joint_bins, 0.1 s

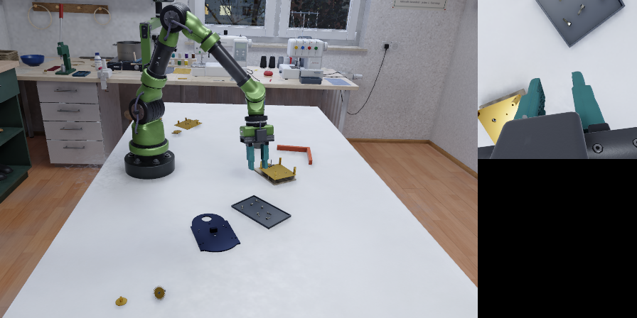R joints 33 18 19 119 -42 46 71, 357 -149 90, 8 -25 -97, -97 -24 -1, 34. Camera 222 -1189 571, 7 91 -41, 100 -5 4

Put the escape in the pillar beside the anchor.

135 126 123 130 129 123 124 91
